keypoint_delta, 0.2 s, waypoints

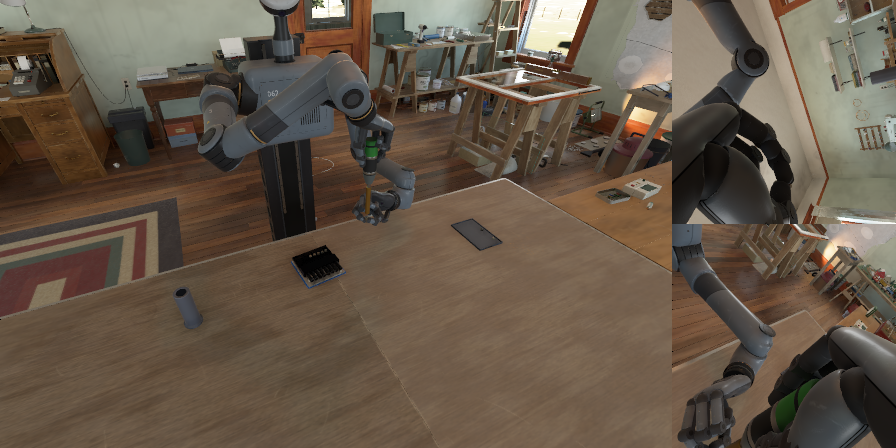R 83 367 765, -1 100 2, 71 -1 70, 26, tips 18 17 124, 24 58 125, 6 61 124, -14 43 56. L 79 567 764, -19 6 -98, 83 54 -13, 0, tips 17 -40 107, 24 -51 109, 6 -44 68, -13 -42 61. Base. Camera 722, -1 60 80, 100 2 0

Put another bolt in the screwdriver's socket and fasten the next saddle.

R500498502509500508489501487t501529493i500489496m500483491r500500500 L498498495501501500501501500t501496498i499505498m500500500r500500500 B500500500
